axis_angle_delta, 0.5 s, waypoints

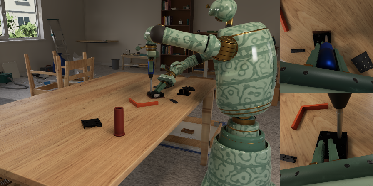R 512 74 43, 34 74 -59, 91 -42 0, 12. L 557 82 171, 1 0 -100, 50 -86 1, 34. Base. Camera -92 1522 427, 44 -87 -25, -89 -45 0

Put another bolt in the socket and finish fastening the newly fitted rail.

right position: 0.0 0.0 -0.1; rotation: -0.48 0.85 -0.21 0.2
left position: 0.1 0.5 3.8; rotation: -0.89 0.46 -0.03 2.1; gripper: 0.0
base: 0.0 0.0 0.0
